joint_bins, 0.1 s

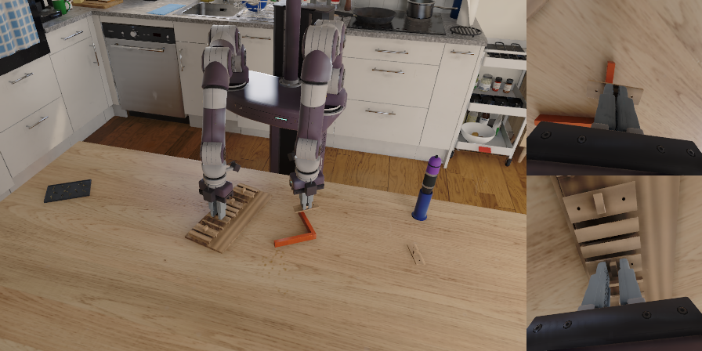R joints -27 52 32 59 0 38 27, 489 27 36, 0 0 -100, 0 100 0, 18. L joints 14 24 44 99 -2 19 32, 343 264 65, -12 -2 -99, -69 72 7, 7. Torso joints 709. Base. Camera 1260 636 876, -71 -40 -58, -50 87 0

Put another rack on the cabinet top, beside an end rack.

130 120 130 135 128 128 126 48 112 128 127 128 130 129 126 0 128 128 128 128
